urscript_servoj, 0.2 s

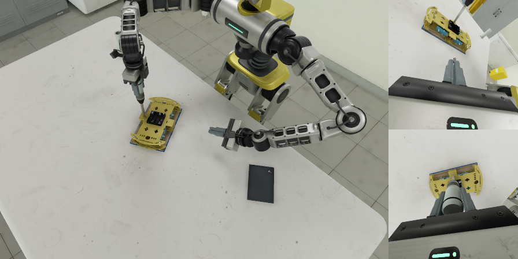R joints 93 29 -85 87 -88 97 -66, 490 -120 972, 1 -1 -100, -84 -55 -1, 35. L joints 21 75 -59 119 -36 24 -70, 346 144 846, 29 -88 -37, -80 -43 41, 2. Torso joints 375. Base. Camera 858 651 1822, -38 -46 -80, -76 65 -1
servoj([1.6267, 0.5070, -1.4836, 1.5106, -1.5375, 1.6887, -1.1435]) # right
rq_move(174) # right
servoj([0.3731, 1.3071, -1.0244, 2.0802, -0.6198, 0.4174, -1.2293]) # left
rq_move(250) # left
set_torso([0.375])
set_base([0.000, 0.000, 0.0000])

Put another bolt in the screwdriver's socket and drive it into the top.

servoj([1.6179, 0.5071, -1.4886, 1.5100, -1.5417, 1.6815, -1.1449]) # right
rq_move(198) # right
servoj([0.1857, 1.1457, -0.8501, 2.0208, -0.5144, 0.4761, -1.6911]) # left
rq_move(246) # left
set_base([0.000, 0.000, -0.0001])
